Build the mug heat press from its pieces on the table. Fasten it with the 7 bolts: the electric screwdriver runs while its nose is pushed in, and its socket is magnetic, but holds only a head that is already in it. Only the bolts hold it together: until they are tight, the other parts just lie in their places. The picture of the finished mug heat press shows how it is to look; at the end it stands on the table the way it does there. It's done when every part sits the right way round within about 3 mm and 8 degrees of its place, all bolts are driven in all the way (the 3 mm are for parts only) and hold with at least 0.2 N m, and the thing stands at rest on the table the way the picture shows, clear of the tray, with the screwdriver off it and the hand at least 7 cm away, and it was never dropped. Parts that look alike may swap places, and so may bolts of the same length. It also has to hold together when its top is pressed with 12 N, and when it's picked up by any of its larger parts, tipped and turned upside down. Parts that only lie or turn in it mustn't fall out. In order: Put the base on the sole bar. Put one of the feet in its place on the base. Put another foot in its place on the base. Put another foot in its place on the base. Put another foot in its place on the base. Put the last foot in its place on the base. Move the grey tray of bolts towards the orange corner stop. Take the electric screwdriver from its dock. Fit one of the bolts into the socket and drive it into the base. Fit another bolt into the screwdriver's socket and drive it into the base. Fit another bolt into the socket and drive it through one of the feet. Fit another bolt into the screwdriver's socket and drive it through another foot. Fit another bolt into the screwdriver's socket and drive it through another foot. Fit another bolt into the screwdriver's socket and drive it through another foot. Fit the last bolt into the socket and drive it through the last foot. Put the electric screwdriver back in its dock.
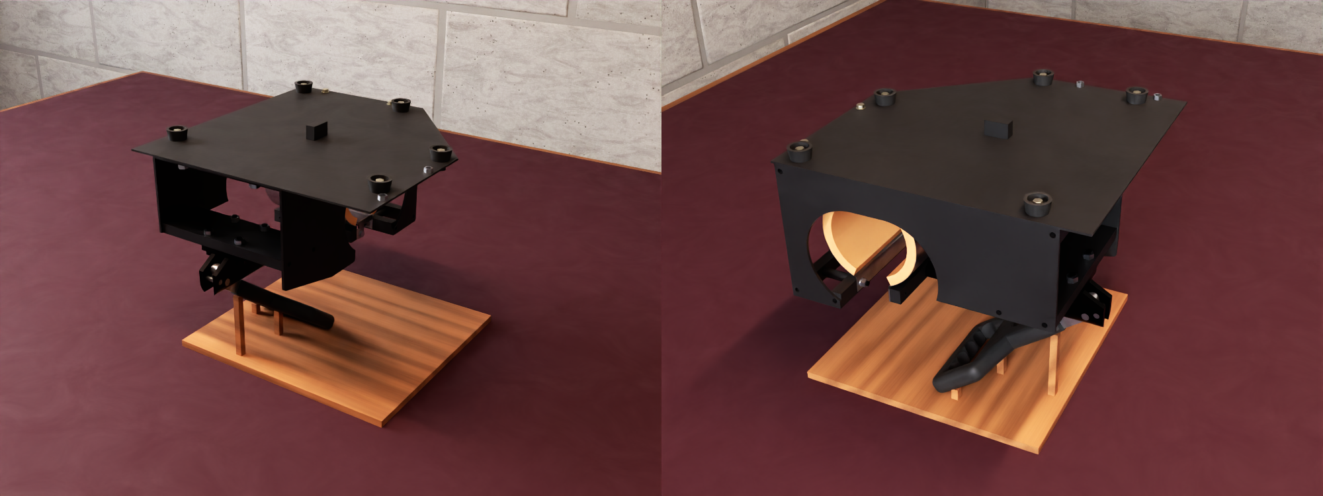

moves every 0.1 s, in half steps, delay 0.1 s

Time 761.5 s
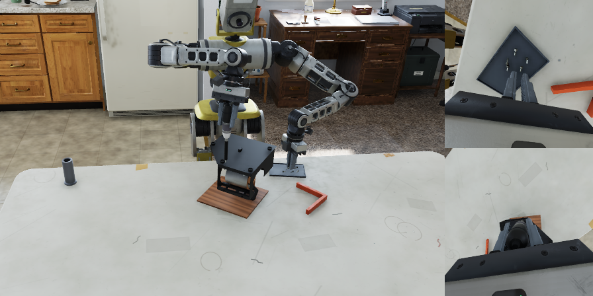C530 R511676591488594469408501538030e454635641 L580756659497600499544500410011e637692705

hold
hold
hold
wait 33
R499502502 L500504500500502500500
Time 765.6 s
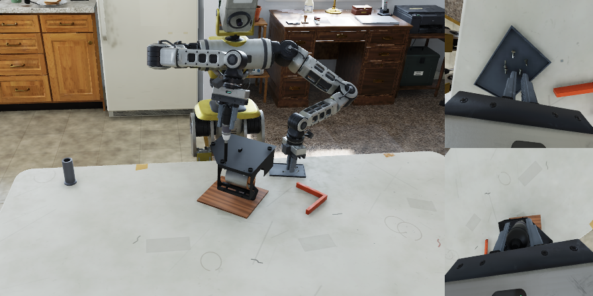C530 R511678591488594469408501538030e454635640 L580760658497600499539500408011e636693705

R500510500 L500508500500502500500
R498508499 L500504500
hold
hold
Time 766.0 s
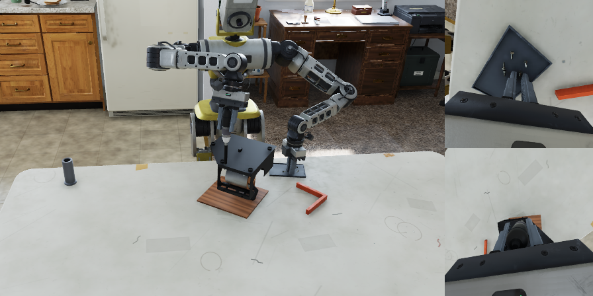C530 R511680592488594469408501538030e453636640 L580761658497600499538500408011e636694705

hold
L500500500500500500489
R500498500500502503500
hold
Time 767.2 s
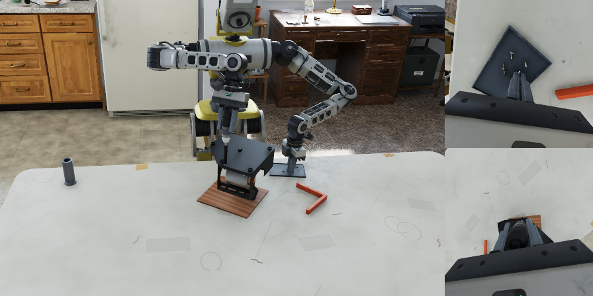C530 R511680592487594469408500539030e453636640 L580761658497600499538500408002e636694705

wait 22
R500500500
R499504502
R499506502
hold
R498504499
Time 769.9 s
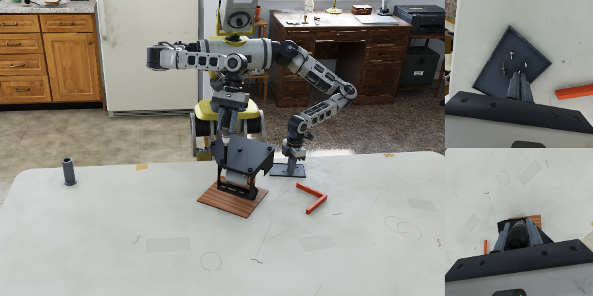C530 R511681592487594469408500539030e453637640 L580761658497600499538500408002e636694705

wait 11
R500502497
R501502496
R502502494
R502502494
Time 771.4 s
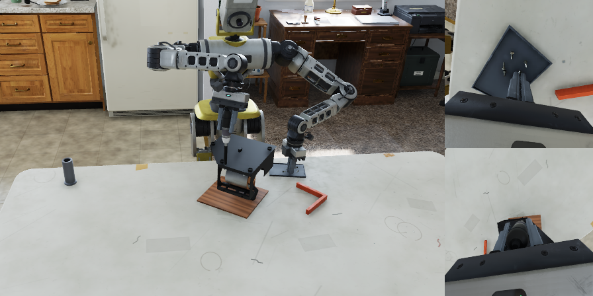C530 R511681591487594469408500539030e454637640 L580761658497600499538500408002e636694705

R502502494
hold
hold
hold
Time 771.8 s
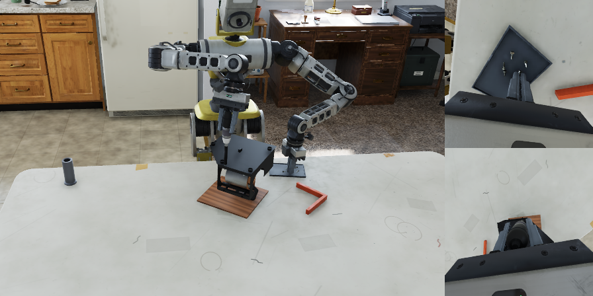C530 R511681591487594470408499539030e455637640 L580761658497600499538500408002e636694705

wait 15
R501502498 L501492498
R499502502 L501480498
R497504503 L497466497499508504500
R499508502 L491456495499526510500
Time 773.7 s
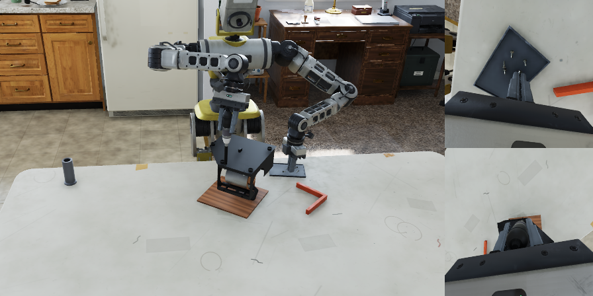C530 R511681591487594469408500539030e454637640 L580758658496600499538500407002e636693705

R500512500 L489448491499548517500
R500512500 L486442488496568523500
R499510502 L488436487491578529500
R497510500 L486434486486584532500
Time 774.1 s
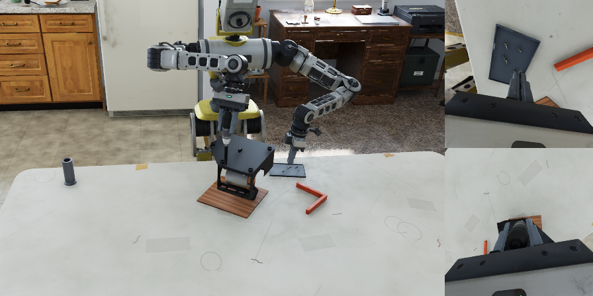C530 R511681591487594468408500539030e454637640 L578747656482598500499500400002e639688705

L485432487480584533500
R498510499 L483430486477584533500
L484430484472582534500
R501510498 L484432481468580535500
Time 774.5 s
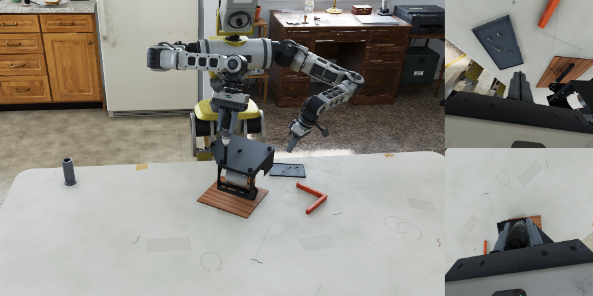C530 R511682591487594468408500539030e453637640 L575732653460592504444479420002e642682707

R501510498 L484434481462576536500
L482434477458574538500
L482438475452572538500
L479444472449568538500
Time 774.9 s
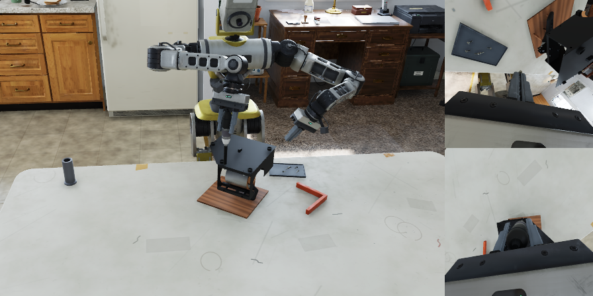C530 R511682592486594469408500539030e454637640 L571717649440579507423444471002e642681707

R501510498 L479450469445564537500
L476458464441562539500
R501512498 L472468458438558539500
L468480452437552541500
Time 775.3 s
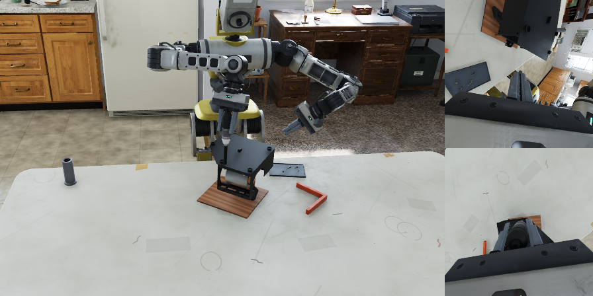C530 R511682592486594469408500539030e454637640 L566707642423563510443425533002e639685702

L462486442431548541500
R500514497 L460492435428544542500
L460494435427538540500
L462494437427534540500
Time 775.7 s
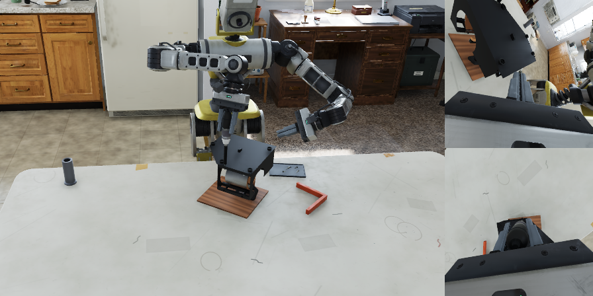C530 R511682592486594468408500539030e454637640 L559704630410543512485444581002e629693692

R500512497 L467494443432526537500
L472494453442520532500
L480496465454514524500
R500512497 L487498476467508517500
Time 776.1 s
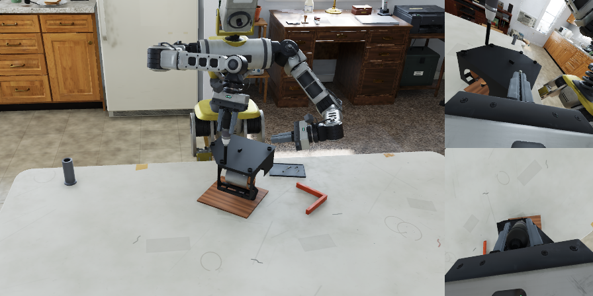C530 R511682591487594469408500539030e454637640 L552702619404524514511487599002e617699683

L493500486481504510500
R500514497 L498500493492500504500
L500500497497500500500
hold
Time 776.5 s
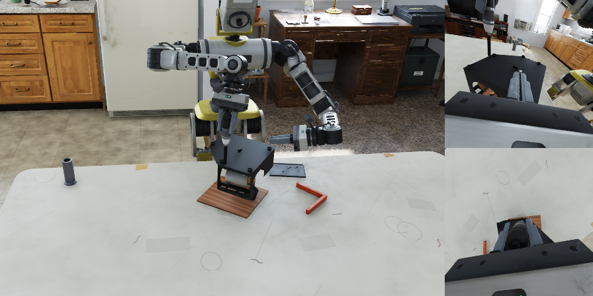C530 R511682591487594469408500539030e454637640 L551702616403520513514500599002e613700680

hold
hold
R501516498
hold
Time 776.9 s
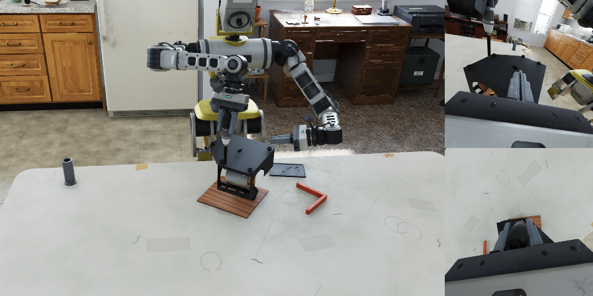C530 R511682591487594468408500539030e453637640 L551702617403520514514500599002e613700680

hold
R501518496
hold
hold
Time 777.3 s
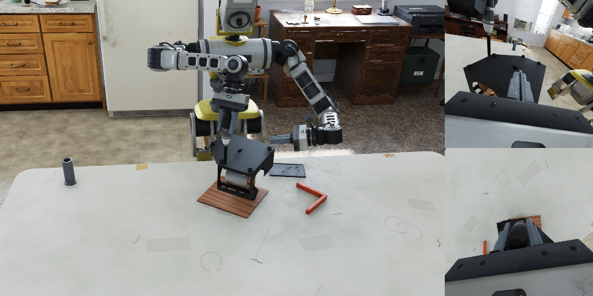C530 R511682591486594469408500539030e454637640 L551702617403520514514500599002e613700680

hold
hold
hold
hold
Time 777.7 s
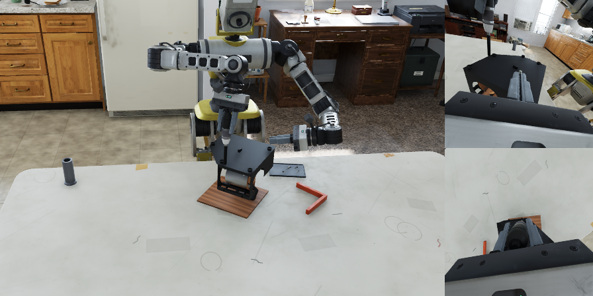C530 R511682591486594469408500539030e454637640 L551702617403520514514500599002e613700680

hold
hold
hold
hold
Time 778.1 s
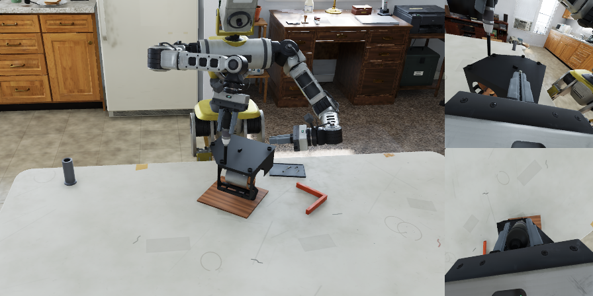C530 R511682591486594469408499539030e454637640 L551702617403520514514500599002e613700680

hold
hold
hold
hold
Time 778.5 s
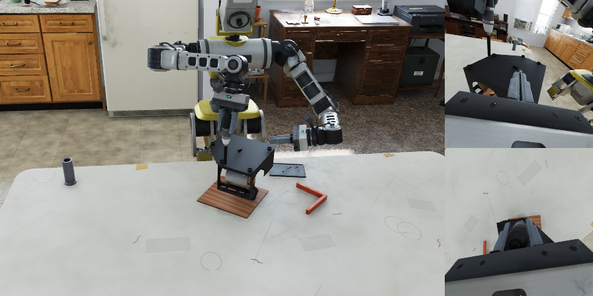C530 R511682591486594469408500539030e454637640 L551702617403520514514500599002e613700680

hold
hold
R501516496
R501512496
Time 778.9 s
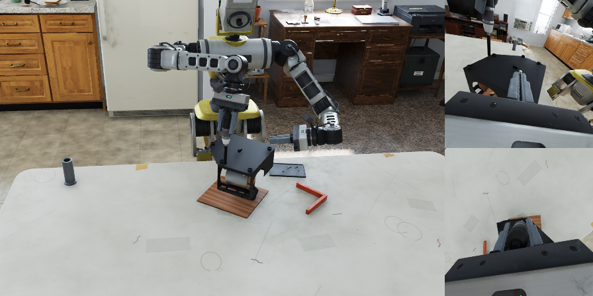C530 R511682591486594469408500539030e454637640 L551702617403520514514500599002e613700680

R503508497
R501502498
R498500499
R498502499
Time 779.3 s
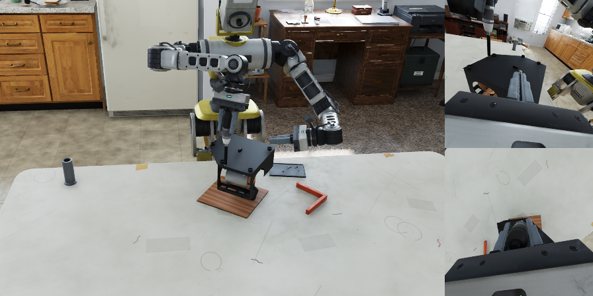C530 R511681591487594469408500539030e454637640 L551702616403520514514500599002e613700680

hold
R501504498
hold
hold
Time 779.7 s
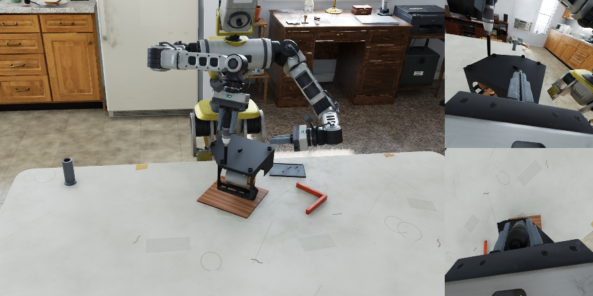C530 R511681591487594469408500539030e454637640 L551702616403520514514500599002e613700680

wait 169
R500502500
R500500500
R500498500
R502496501
R503496503
hold
R504496501
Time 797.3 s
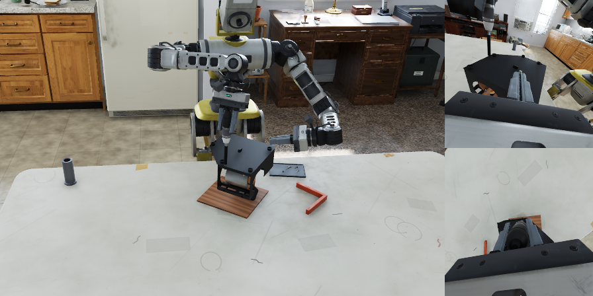C530 R511681591487594469408500539030e454637640 L551702616403520514514500599002e613700680

R503496500
R503496500501500498500
R502498501
hold
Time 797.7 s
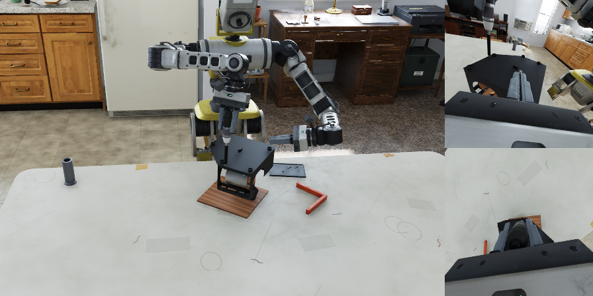C530 R511680591486594469408499539030e454636640 L551702616403520514514500599002e613700680

hold
hold
hold
hold
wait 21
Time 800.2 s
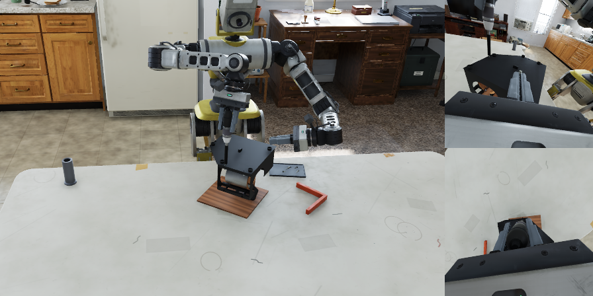C530 R511680591486594469408499539030e454636640 L551702616403520514514500599002e613700680

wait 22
R504498501
hold
hold
R502498501
hold
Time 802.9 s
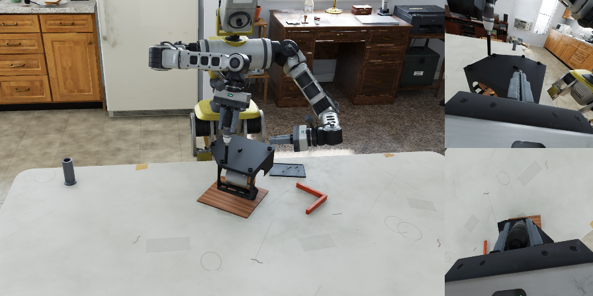C530 R512680591486594469408499539030e455636640 L551702616403520514514500599002e613700680

hold
hold
hold
hold
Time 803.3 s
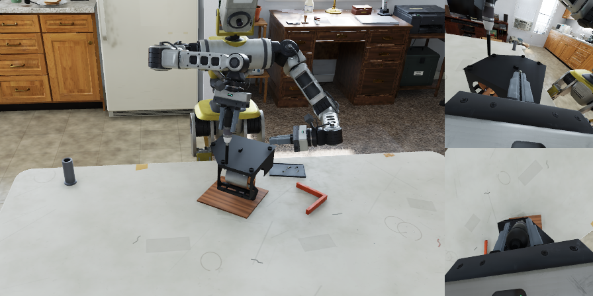C530 R512680591487594469408500539030e455636640 L551702616403520514514500599002e613700680

R500498500501500498500
hold
hold
hold
hold
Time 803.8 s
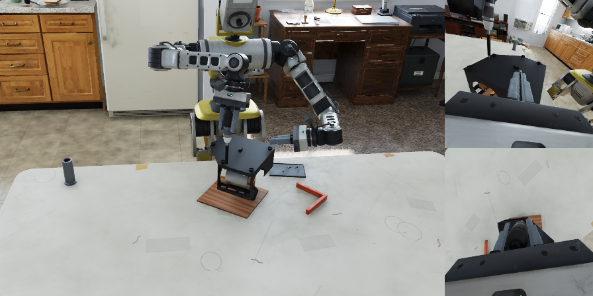C530 R512680591487594469408500539030e455637640 L551702616403520514514500599002e613700680

hold
hold
hold
hold
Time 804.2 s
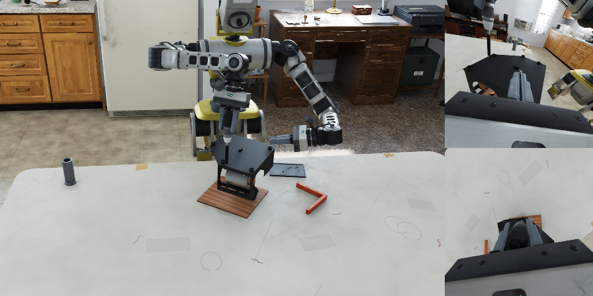C530 R512680591487594469408500539030e455637640 L551702616403520514514500599002e613700680

hold
hold
hold
hold
